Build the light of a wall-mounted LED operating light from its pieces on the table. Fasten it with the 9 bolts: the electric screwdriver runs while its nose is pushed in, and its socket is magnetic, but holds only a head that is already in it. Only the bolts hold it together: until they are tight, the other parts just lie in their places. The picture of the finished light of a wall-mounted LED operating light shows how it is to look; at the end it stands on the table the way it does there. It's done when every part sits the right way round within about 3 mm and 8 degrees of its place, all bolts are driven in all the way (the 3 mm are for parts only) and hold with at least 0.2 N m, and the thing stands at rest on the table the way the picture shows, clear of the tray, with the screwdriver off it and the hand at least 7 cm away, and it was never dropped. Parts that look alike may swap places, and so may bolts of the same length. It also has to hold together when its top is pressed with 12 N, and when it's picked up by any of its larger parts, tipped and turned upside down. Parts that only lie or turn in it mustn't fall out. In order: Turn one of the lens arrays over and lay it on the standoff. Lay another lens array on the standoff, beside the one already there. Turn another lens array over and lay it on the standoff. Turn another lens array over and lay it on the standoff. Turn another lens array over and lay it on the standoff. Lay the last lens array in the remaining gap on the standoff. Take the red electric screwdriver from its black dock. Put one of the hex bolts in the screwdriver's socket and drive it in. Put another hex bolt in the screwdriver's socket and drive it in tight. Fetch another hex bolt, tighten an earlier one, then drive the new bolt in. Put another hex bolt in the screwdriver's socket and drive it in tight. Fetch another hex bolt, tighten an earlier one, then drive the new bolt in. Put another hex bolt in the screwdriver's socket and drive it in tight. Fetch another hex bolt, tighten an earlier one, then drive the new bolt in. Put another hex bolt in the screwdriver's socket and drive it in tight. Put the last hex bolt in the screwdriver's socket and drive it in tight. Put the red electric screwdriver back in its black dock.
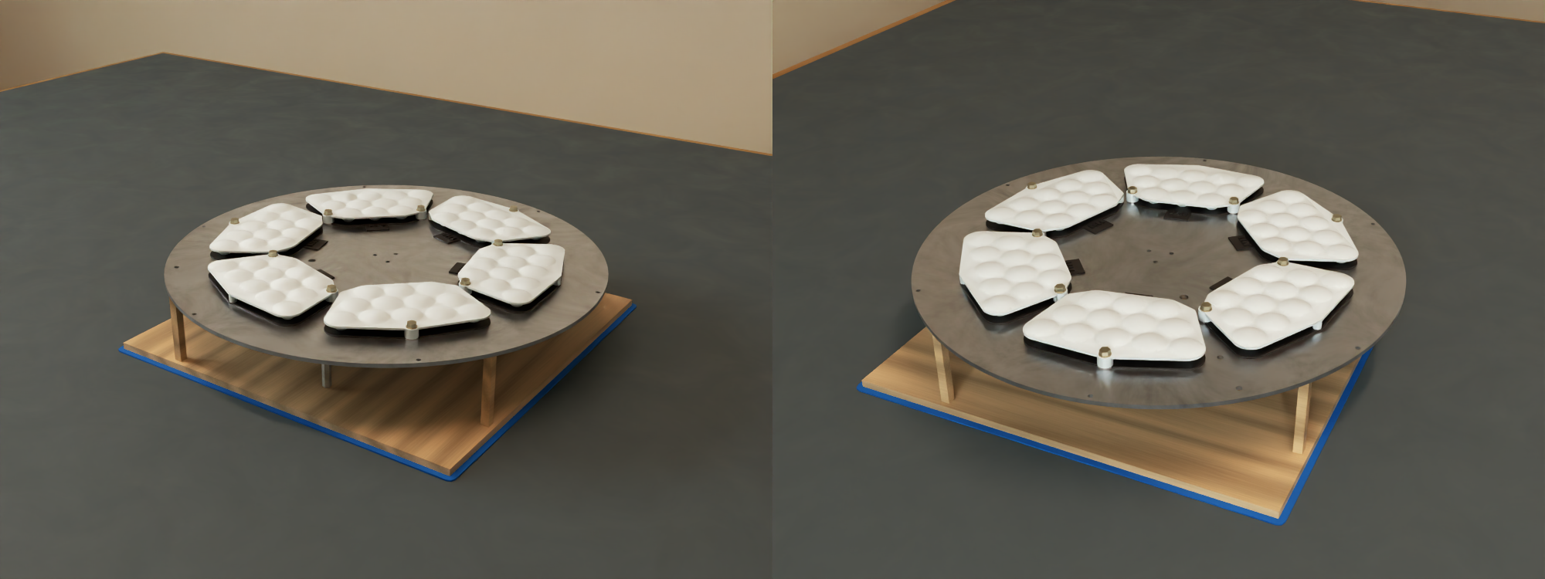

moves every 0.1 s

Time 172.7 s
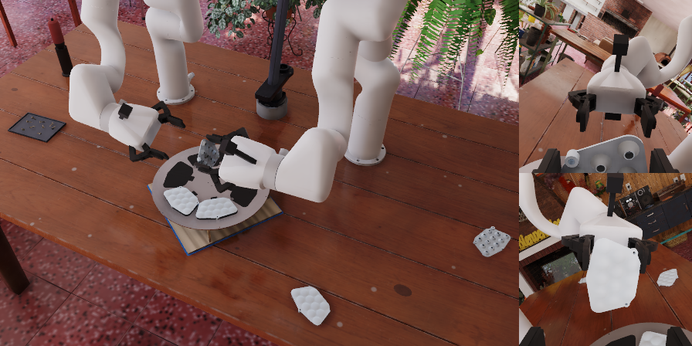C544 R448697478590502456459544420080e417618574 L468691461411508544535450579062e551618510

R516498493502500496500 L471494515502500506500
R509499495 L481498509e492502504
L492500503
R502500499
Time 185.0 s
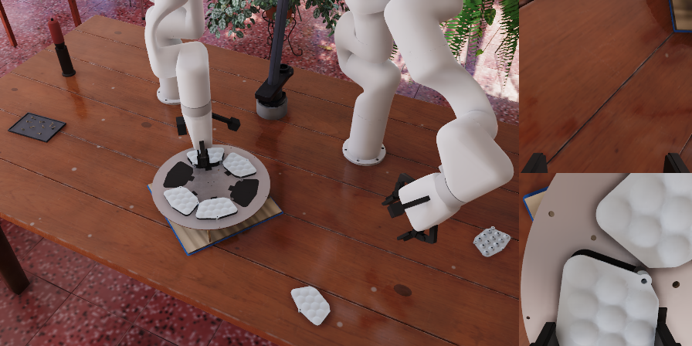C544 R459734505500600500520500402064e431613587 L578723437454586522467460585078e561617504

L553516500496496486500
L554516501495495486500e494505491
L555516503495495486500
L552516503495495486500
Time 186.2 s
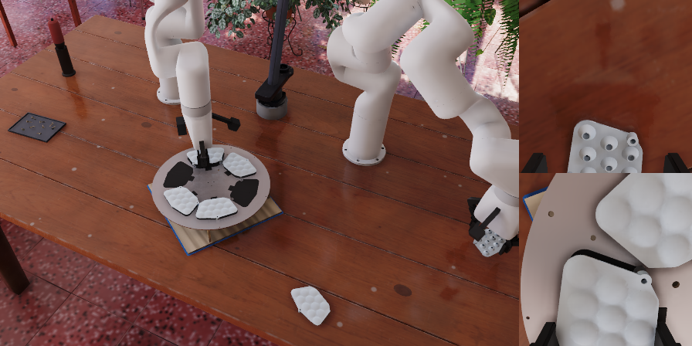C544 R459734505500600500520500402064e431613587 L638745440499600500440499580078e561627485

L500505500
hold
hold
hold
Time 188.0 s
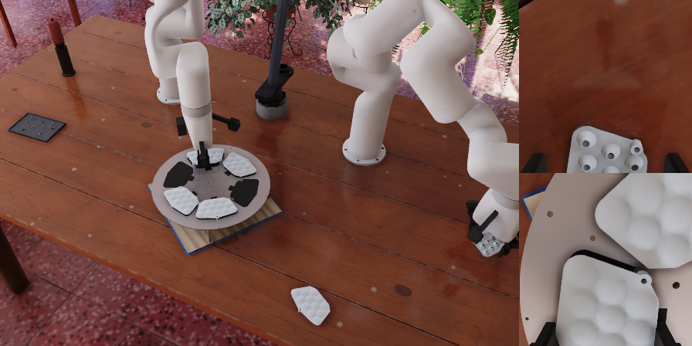C544 R459734505500600500520500402064e431613586 L637748441500600500440500580078e562628484

R500503500 L500508501
R500504500 L500506500
R500503500 L499505500
R500502500 L500503500
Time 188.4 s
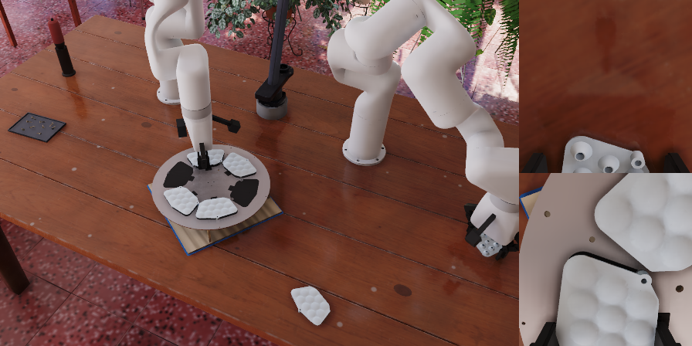C544 R459735505500600500520500402064e431613585 L637751441500600500440500580078e562629482

R500502500
L500501500
hold
hold
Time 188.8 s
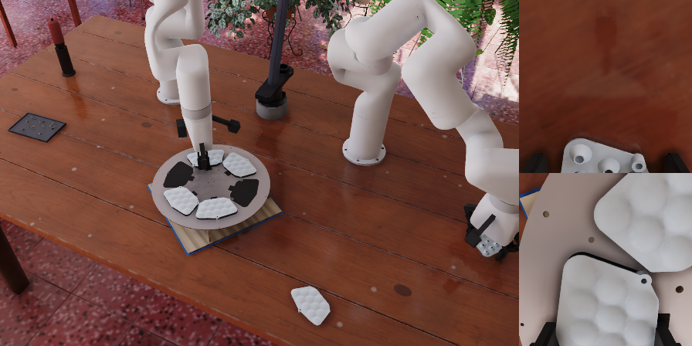C544 R459736505501600500520500402064e431613585 L637751441500600500440500580078e563629482

R500501500500500500514 L499500499500500500460
R500501500500500500510 L499500499500500500460
L500500500500500500460
hold
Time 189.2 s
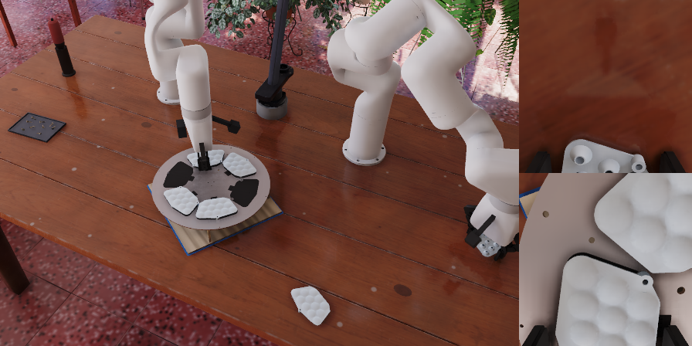C544 R459736505501600500520500402079e431613585 L637751441500600500440500580071e562629482

L500501500500500500460
L500502500500500500490
L499504501500501500490
L499504501500501500490
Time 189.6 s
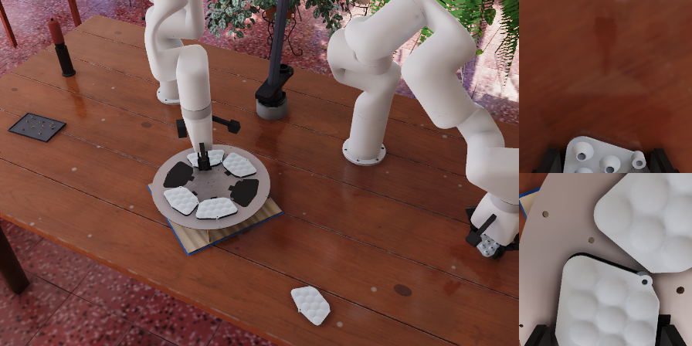C544 R459736505501600500520500402074e431613585 L637750441500600500440500580062e562629482

L499504501500500500490
hold
hold
hold
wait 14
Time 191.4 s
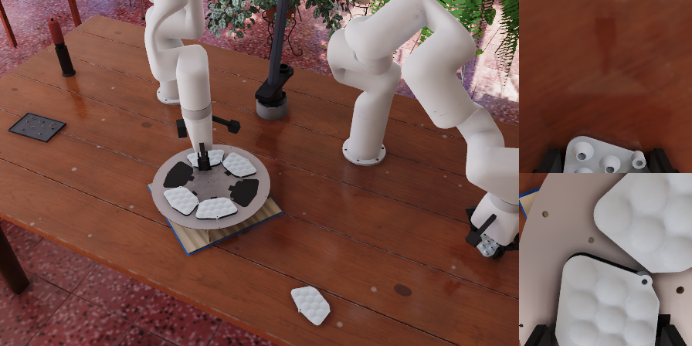C544 R459736505501600500520500402074e431613585 L637750441500600500440500580061e563629482

hold
hold
hold
hold
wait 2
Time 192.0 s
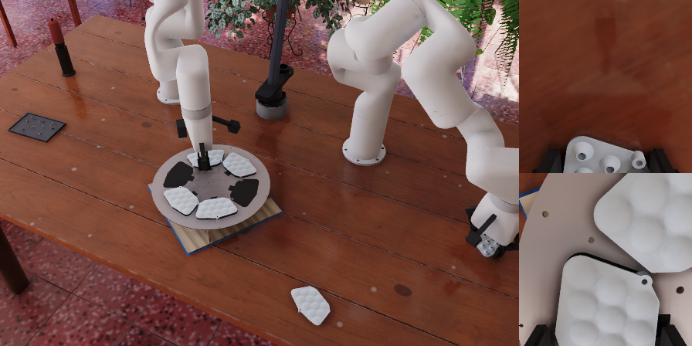C544 R459736505501600500520500402074e431613585 L637750441500600500440500580061e563629482

hold
hold
L499504501
hold
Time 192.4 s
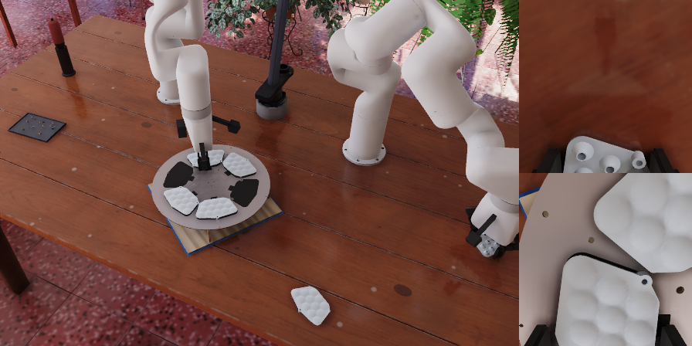C544 R459736505501600500520500402074e431613585 L637750441500600500440500580061e563629482

hold
hold
hold
hold
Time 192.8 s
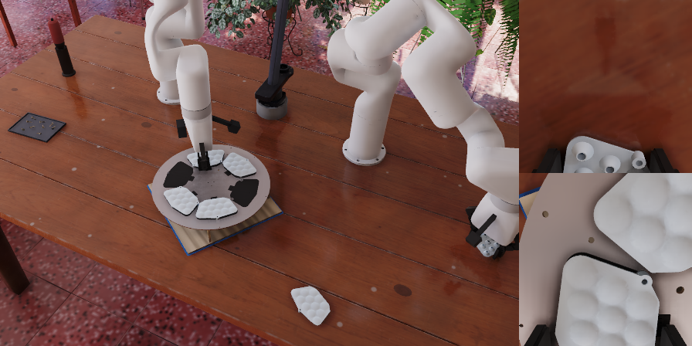C544 R459736505501600500520500402074e431613585 L638750441500600500440500580061e563629482

hold
hold
hold
hold
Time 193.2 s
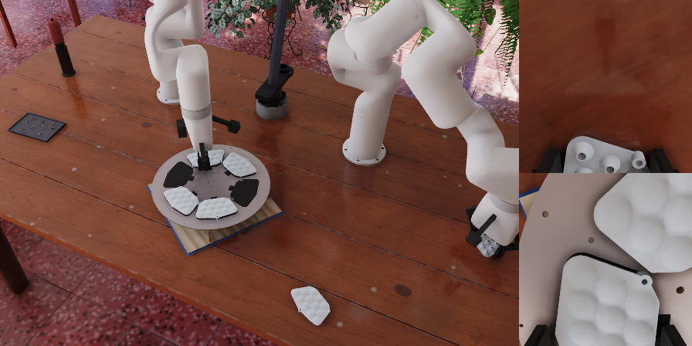C544 R459736505501600500520500402074e431613585 L638750441500600500440500580061e563629482

hold
hold
hold
hold
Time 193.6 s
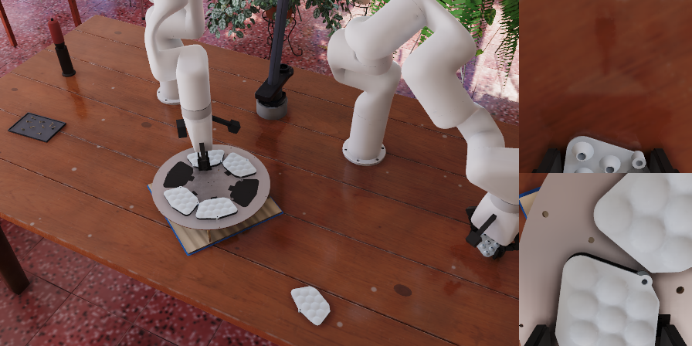C544 R459736505501600500520500402074e431613585 L638750441500600500440500580061e563629482

hold
hold
hold
hold
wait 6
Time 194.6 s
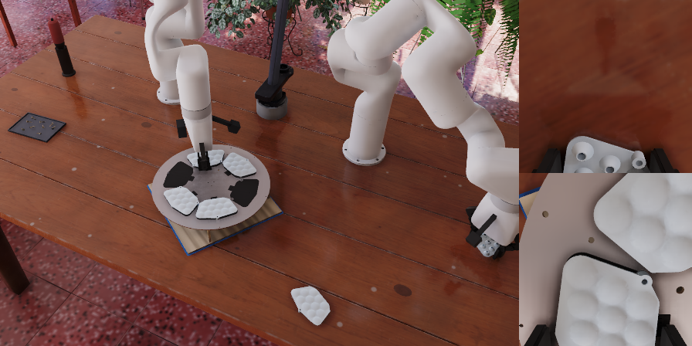C544 R459736505501600500520500402074e431613585 L638750441500600500440500580061e563629482

hold
hold
hold
hold
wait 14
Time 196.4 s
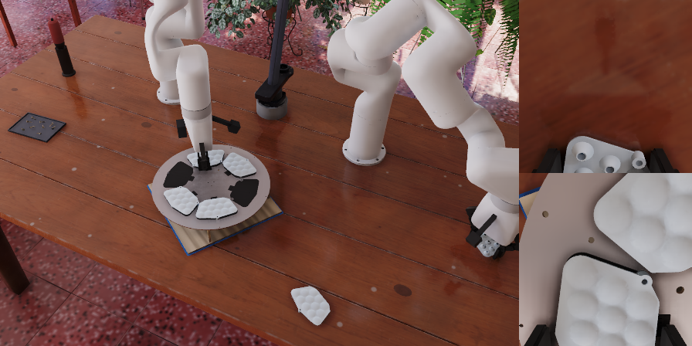C544 R459736505501600500520500402074e431613585 L638750441500600500440500580061e563629482

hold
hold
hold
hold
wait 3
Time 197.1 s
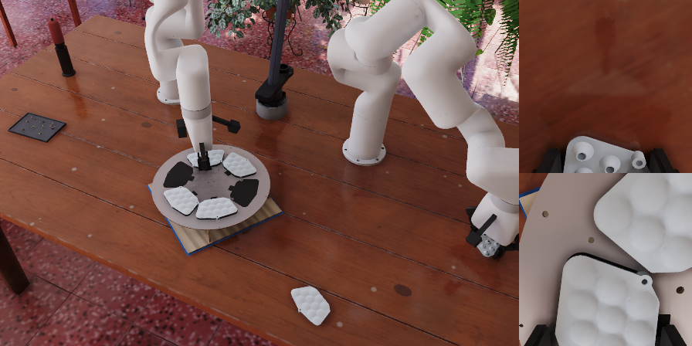C544 R459736505501600500520500402074e431613585 L638750441500600500440500580061e563629482

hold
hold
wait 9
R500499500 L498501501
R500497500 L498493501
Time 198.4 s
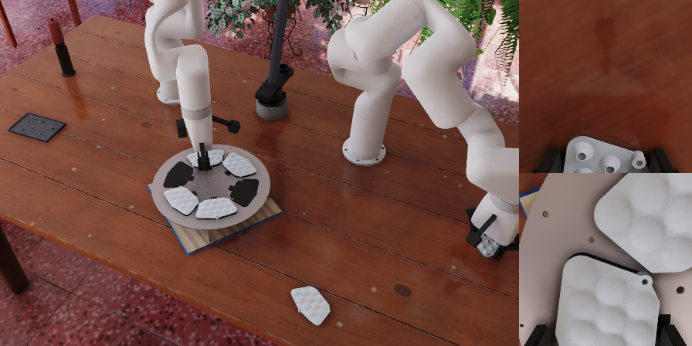C544 R459736505501600500520500402074e431613585 L637750441500600500440500580061e563629482

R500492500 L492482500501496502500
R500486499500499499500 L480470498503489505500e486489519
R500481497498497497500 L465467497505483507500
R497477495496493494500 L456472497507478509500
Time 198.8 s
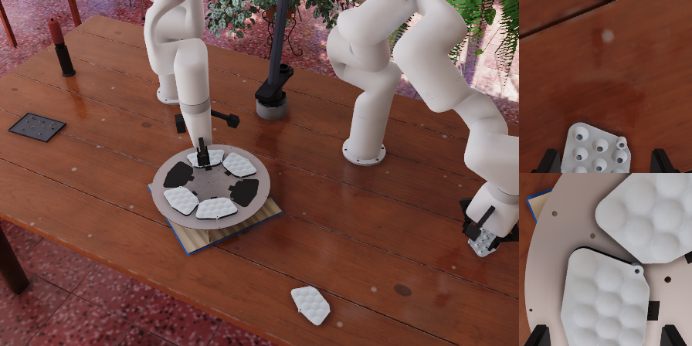C544 R459730504503600499522498402074e432612590 L629740440494600503429494570062e557625490

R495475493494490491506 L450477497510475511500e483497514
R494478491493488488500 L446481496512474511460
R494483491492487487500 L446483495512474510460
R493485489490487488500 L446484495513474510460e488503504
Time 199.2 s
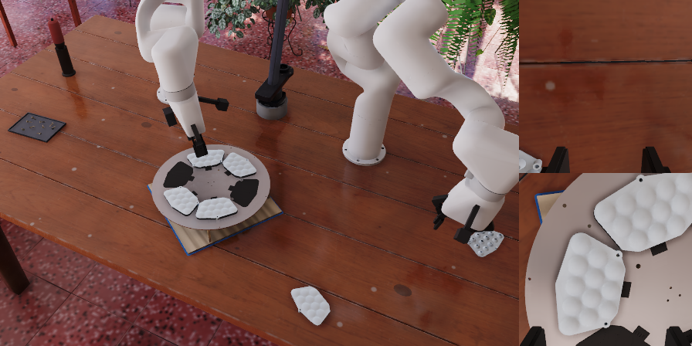C544 R457721501520598491537484408080e432612598 L607732439478597511410475537048e551624496

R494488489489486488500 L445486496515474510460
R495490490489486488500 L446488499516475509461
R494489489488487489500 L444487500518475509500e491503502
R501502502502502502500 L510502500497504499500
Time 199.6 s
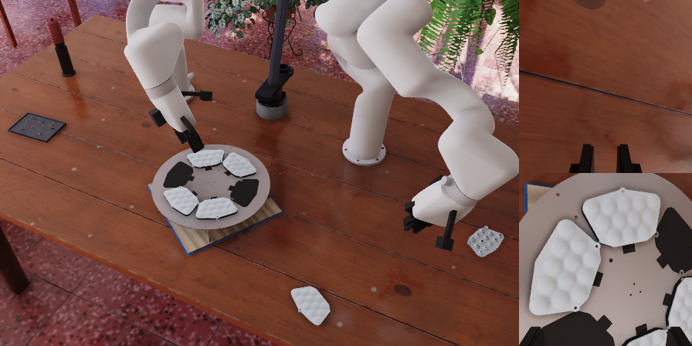C544 R455717497537591482548465420080e431611600 L587727438462591519408461500017e546625498

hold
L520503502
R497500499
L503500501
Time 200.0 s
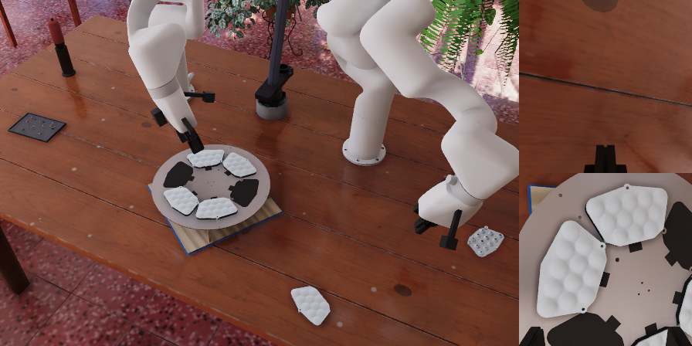C544 R455718498533593484546470416080e431611600 L592728437466592517407464510000e547625497

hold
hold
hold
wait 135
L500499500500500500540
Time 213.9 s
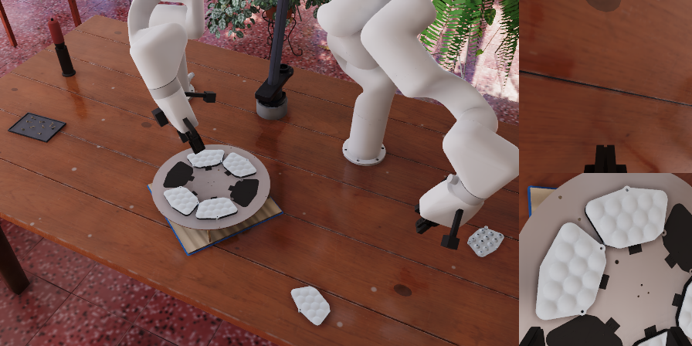C544 R455718498533593484546470417080e431611600 L592728438466592517407464509000e548624497

L500493500500500500540
L503488500499501499540
L517488501496508497540
L531493503492515495540
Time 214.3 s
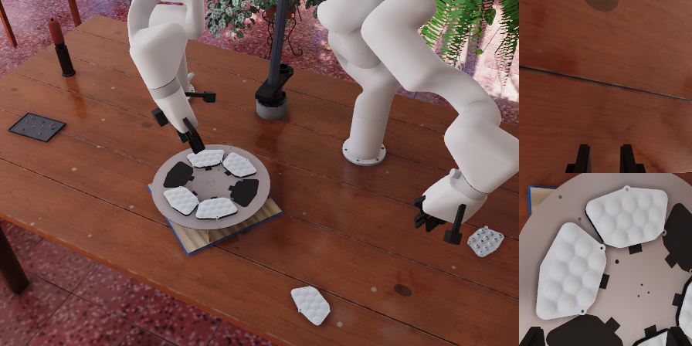C544 R455718498533593484546470417080e431611600 L595724438468594516407466515026e548623499

L541503503489519493540
L543515503489521492540e508499495
L543522503491522492535
L542524502491522491500
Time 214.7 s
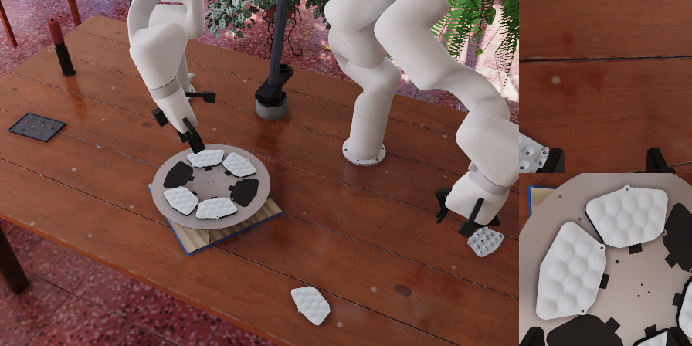C544 R455718498533593484546470417080e431611600 L611727439480598510412478543057e553622498

L541524503491521490500
L541525504492520490500e512503487
L535526502494517491500
L526527501496514493500
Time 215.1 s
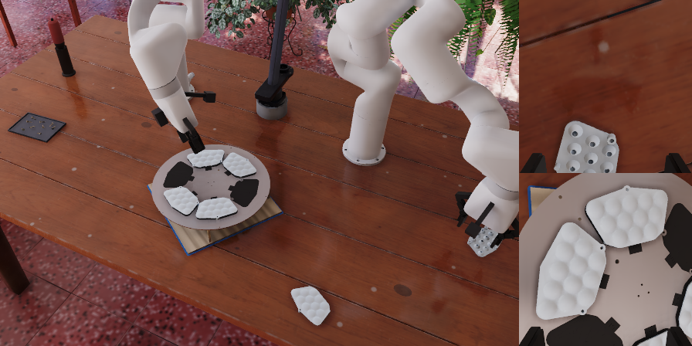C544 R455718498532593484546470417080e431611600 L630739440496600502430496571079e559623492

L516522501497508495500
L508517502
L502509501499501499500
hold
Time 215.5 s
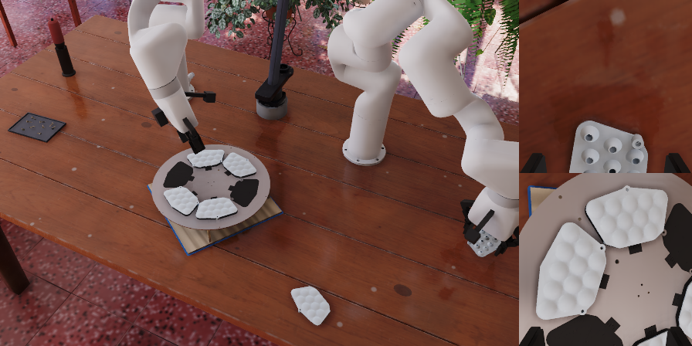C544 R455718498532593484546470417080e431611600 L634746440500600500435500576079e562625487

L500501500
hold
hold
hold
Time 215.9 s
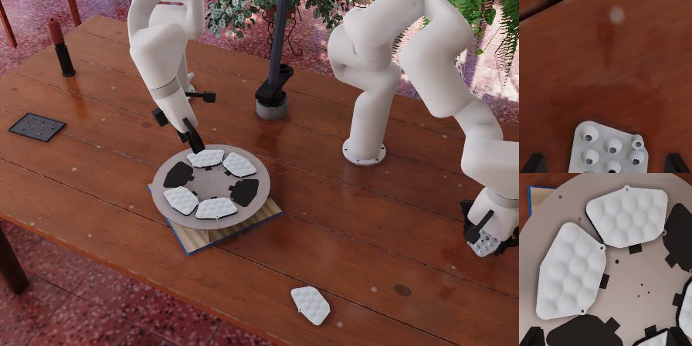C544 R455718498533593484546470417080e431611600 L635746441500600499436501576079e562625487

L500499500e505497503
Le508495505
hold
hold
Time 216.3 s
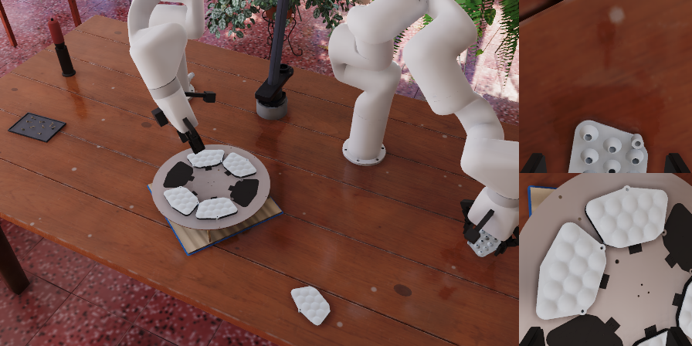C544 R455718498533593484546470417080e431611600 L634746441500600499436501576079e564624489

hold
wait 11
L500503500
L499507500
L499509501501501500500
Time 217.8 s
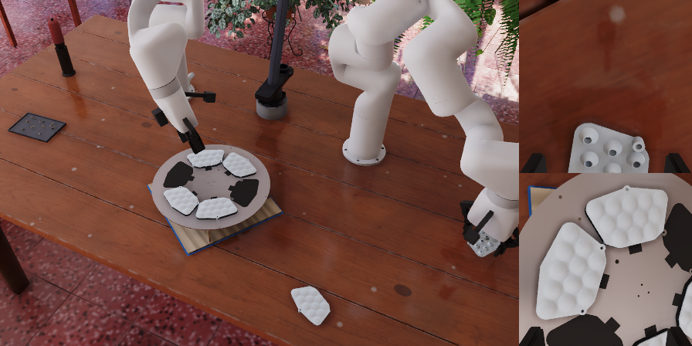C544 R455718498533593484546470417080e431611600 L635747441500600499436501576079e564625488

L499509501
L500507501
L499505500
L501503500
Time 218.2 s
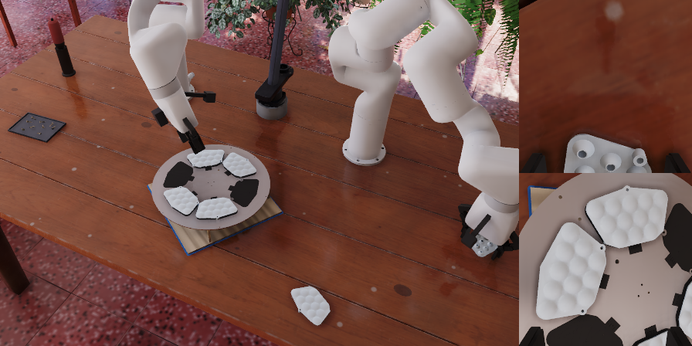C544 R455718498532593484546470417080e431611600 L634751441500600500436500577079e564626486

hold
L500501500
L500500500500500500460
L500500501500500500460
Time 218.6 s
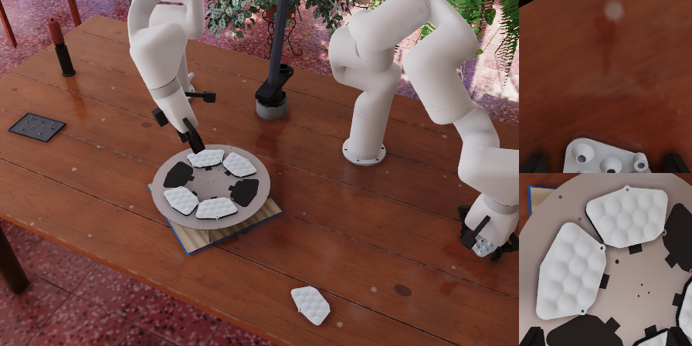C544 R455718498533593484546470417080e431611600 L634751441500600500436500577076e564626485

L501500500500500500460
L500501500500500500460
L500502500500500500460
L499503501500500500490
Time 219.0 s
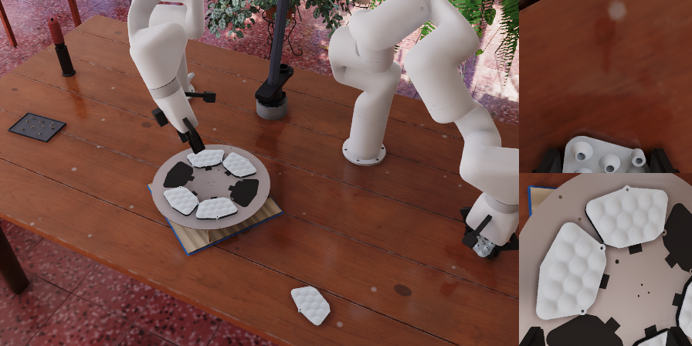C544 R455718498533593484546470417080e431611600 L635750441500600500436500577062e565626486

L499503501500500500490
L499503501500500500490
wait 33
L498499502
R500499499499500499500 L498491502500499500500
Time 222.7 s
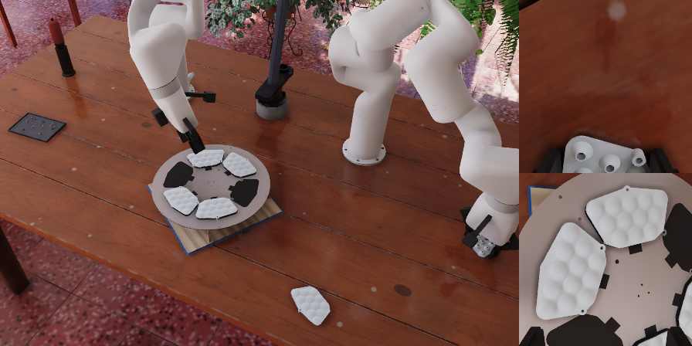C544 R455718498533593484546470417080e431611600 L635750441500600500436500577061e565626486

R499498498498499498500 L492480500501495502500
R498497497498498497500 L479469497503487505500e488489522
R498496496497498496500 L464467496506480507500
R497495495495497494500 L455470495508475509500
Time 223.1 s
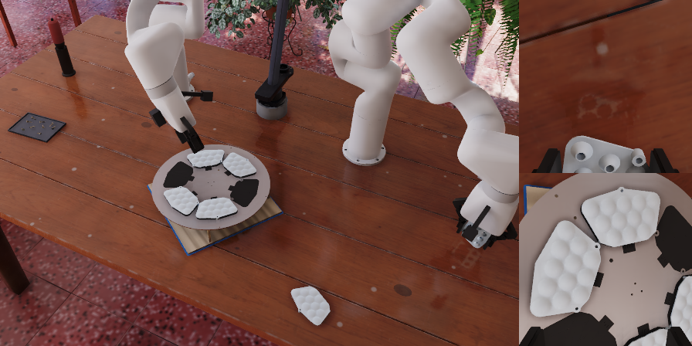C544 R455717497537591482546465419080e431611600 L625739440494600503424494564061e560621495

R497495494494496493500 L453477495510472510500
R496493493493495491500 L449479494511470510500e484502507
R496492492492495490500 L448483495513470510500
R495492491491495490500 L446485495514470510500
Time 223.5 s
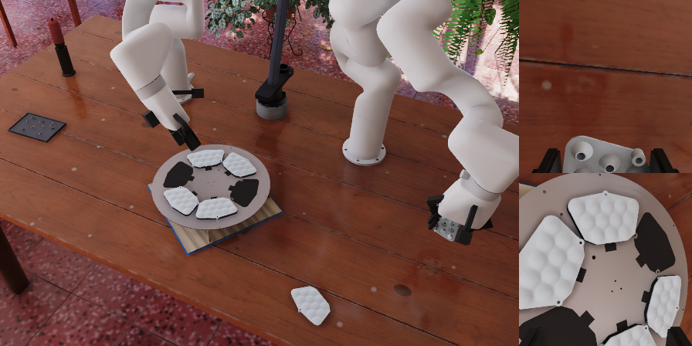C544 R453714494549583476546451426080e430611599 L605730438478597511406475525061e553621500

R495492492491495490500 L446486496516470509500
R495491492491496491500 L445486497517470508500e486505500
R494491492491496491500 L444486499519471507500
R496492492491496490500 L445487501520472507500
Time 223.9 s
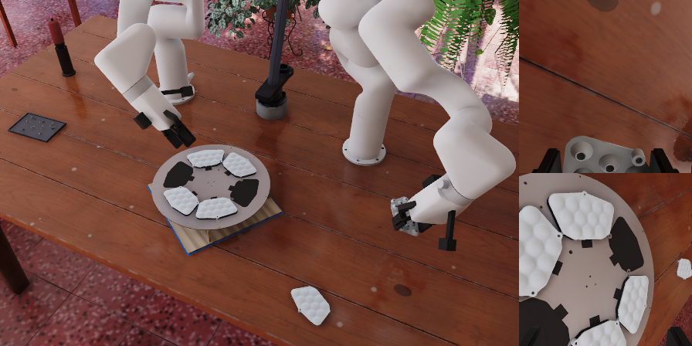C544 R452710490562572469544436437080e429611598 L582725437460590520409465476061e548623501

R494492491490496490500 L445487503521472506500
R496492491490496491500 L446487506523473505500e490504503
R495491491490497491500 L445486507524474505500
R495492492490497490500 L444486508525474505500
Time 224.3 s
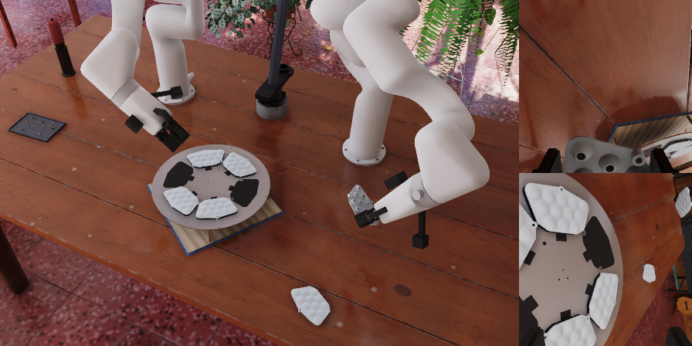C544 R449707487573558463537422450080e427612594 L558719439445578528431475432061e544624503

R495491492490497491500 L445486509526475504500e491503506
R495491492490497491500 L447486511528477503500
R495490492489497491500 L448485513529478502500
R493491492489497491500 L449484515530479502500e494500510
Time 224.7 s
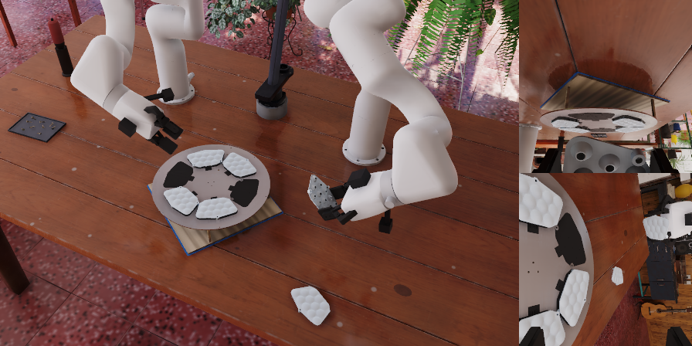C544 R447703483581542459528411464080e424613588 L536713443431564534460506409061e540624507

R495491491489498491500 L449484517530481502500
R495492492490498491500 L451486517530483501500
R496491492490498491500 L449486519531484501500e496499512
R496490491489499491500 L449486521532486500500
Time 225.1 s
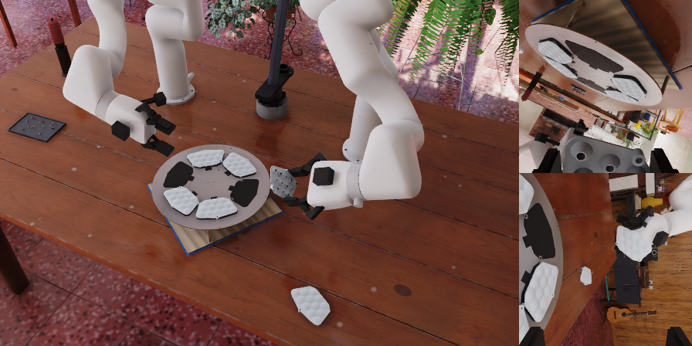C544 R445698479587524457517404480080e421614582 L514707451421546540484547413061e538624512

R498492490489499491500 L451485522532487500500
R501492489489499491500 L453486521532488500500e500497513
R503494489491499492500 L454487522532490499500
R507494490493499494500 L454488523531492499500
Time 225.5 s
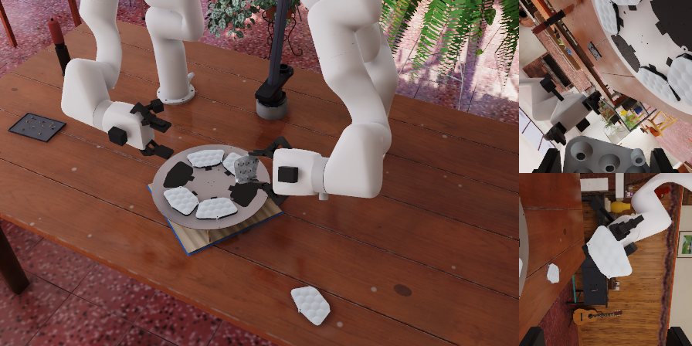C544 R445695475589507456505400495080e418617574 L493701460414527543498583444061e538623518

R510496491495500495500 L453488523530494499500e502497511
R510498493497500497500 L450488524530495499500
R510500496 L452489522527496499500e500499509
R507499497 L457492520521497499500
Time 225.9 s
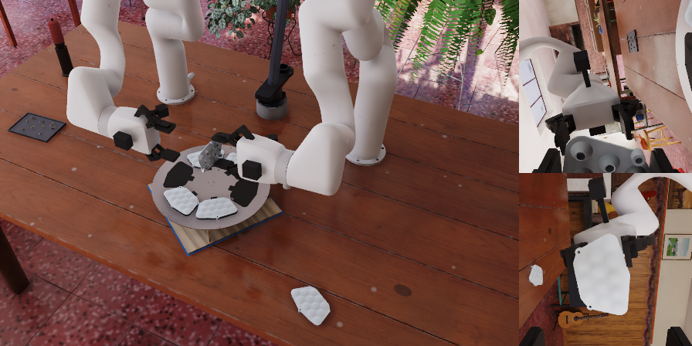C544 R449694472590500456501400500080e418619571 L473695469411510545503599483061e539622522

R506499498 L465495518515498500500
R503500498 L476498512507498500500
L487500506502499500500
L495500502
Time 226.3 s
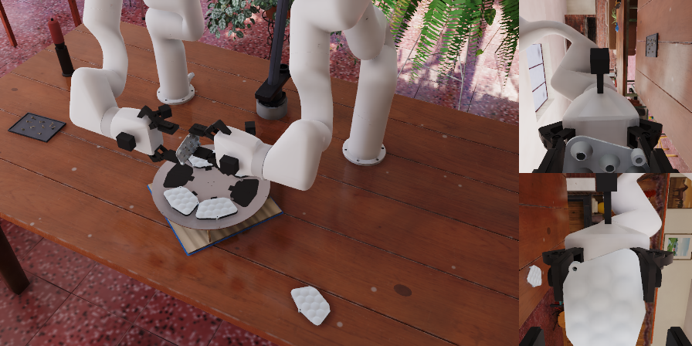C544 R451694471590500456500400500080e418619571 L462694475410504544503600497061e539621524

Le497501502
hold
hold
hold
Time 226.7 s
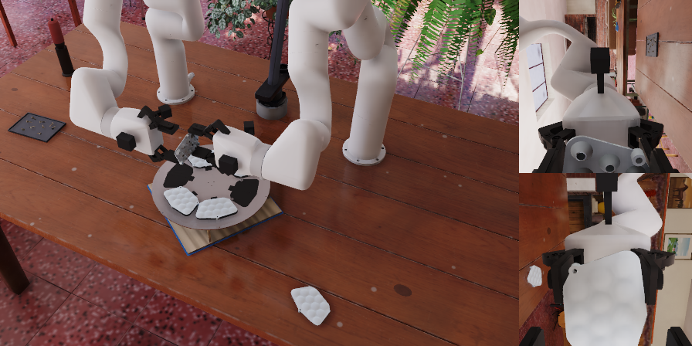C544 R451694471590500456501400500080e418619571 L461694475410504544503600497061e538622524

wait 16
R502500499
R506500496
R509501494
R509501494
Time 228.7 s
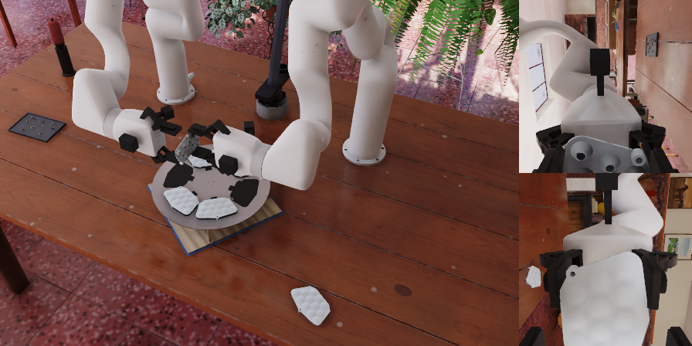C544 R453694470590500456501400500080e419619570 L461694475410504544503600497061e538622524

R507501495500501499500
R506500496
hold
R501499499
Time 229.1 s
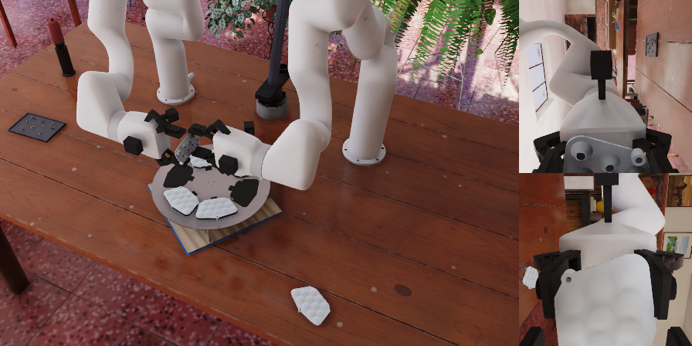C544 R455694468589500455500400500080e419620569 L461694475410504544503600497061e538622524

R501500500500500500480
hold
hold
hold
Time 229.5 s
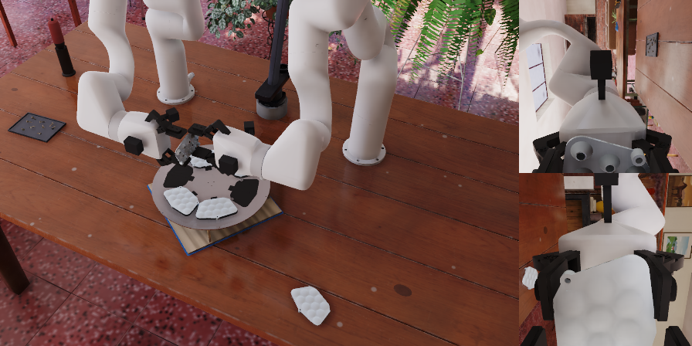C544 R455694468589500455500400500074e419620569 L461694475410504544503600497061e538622524

hold
hold
hold
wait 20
L500500500500500500517
